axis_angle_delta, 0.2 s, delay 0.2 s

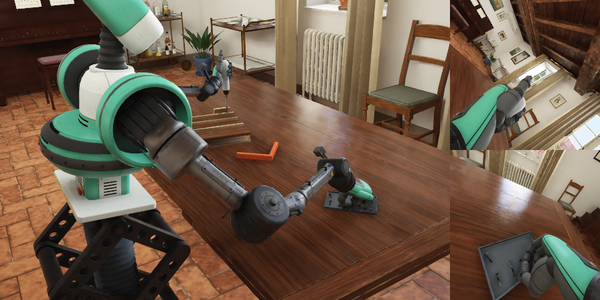R 622 -250 -1, 7 24 -97, 98 -21 2, 0, tips 18 41 105, 20 53 107, 6 45 63, -10 43 56, -22 42 51. L 732 550 267, 95 -16 25, -14 -98 -11, 0, tips 69 -94 79, 21 -36 78, 5 -29 67, -11 -27 64, -27 -33 69. Base. Camera -230 -1033 706, 44 79 -41, 86 -50 -4

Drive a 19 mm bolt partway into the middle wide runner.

right position: 0.1 0.0 1.2; rotation: 0.27 -0.93 0.25 0.3; thumb: 0.1 1.3 -0.9; index: 0.3 -1.3 -1.0; middle: 0.0 0.0 0.1; ring: 0.0 0.0 0.0; little: 0.0 0.0 0.0
left position: -0.2 0.1 2.0; rotation: -0.87 -0.18 -0.45 0.2; thumb: -0.4 -0.1 0.2; index: 0.1 -0.1 -0.5; middle: 0.0 -0.2 -0.7; ring: 0.0 -0.2 -0.4; little: 0.0 0.0 -0.4
base: 0.0 0.0 0.0
